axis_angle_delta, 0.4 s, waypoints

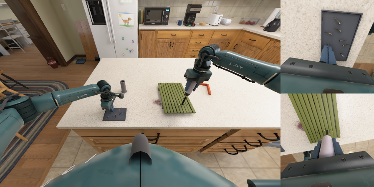R 519 -292 186, 0 1 -100, 1 -100 -1, 33. L 489 196 15, 0 0 -100, -99 16 0, 2. Base. Head 0 45. Camera 110 0 553, 71 0 -71, 0 -100 0

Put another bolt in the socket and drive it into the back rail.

right position: 0.1 0.0 -0.1; rotation: -0.51 -0.78 -0.35 0.1; gripper: 0.0
left position: 0.0 0.0 -0.1; rotation: -0.46 0.77 -0.43 0.1; gripper: 0.0
head: -0.1 0.0
